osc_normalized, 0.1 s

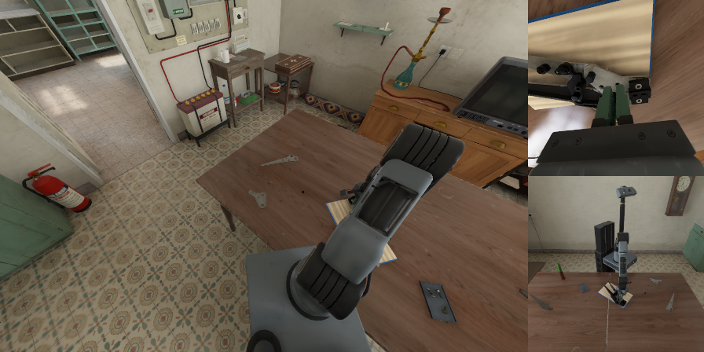R 351 -321 74, 0 0 -100, 99 11 0, 6. Base. Camera 15 156 780, 61 -8 -78, -13 -99 0

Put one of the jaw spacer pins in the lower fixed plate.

[0.004, -0.005, -0.028, 0.000, 0.000, 0.000, 0.91, 0.000, 0.000, 0.000]
